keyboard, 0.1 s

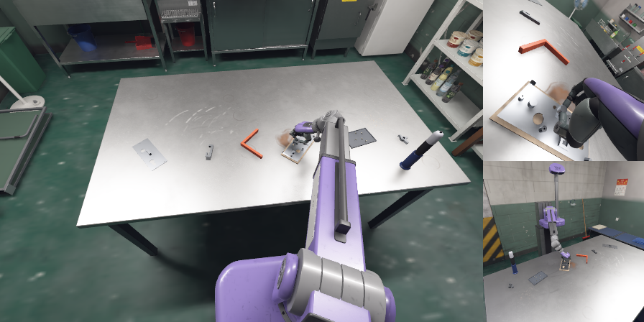R 279 858 715, 0 100 -1, -79 1 62, 0, tips 17 35 104, 19 59 104, 7 33 70, -8 29 64, -17 31 57. Base. Head -6 55. Camera 894, 0 82 57, 100 0 0

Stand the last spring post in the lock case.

> a4 f2 w1
